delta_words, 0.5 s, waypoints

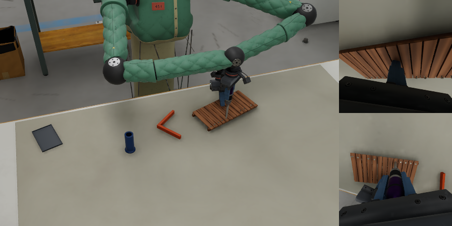R 278 1187 1412, 0 100 0, -58 0 -82, 29. L 270 1320 1504, 7 90 -42, 99 0 15, 0. Base. Camera 1357, 0 68 74, 100 -1 0

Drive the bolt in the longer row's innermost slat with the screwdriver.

R down 6 ccw 2 close 10 L down 6 tipaway 0 B500499500
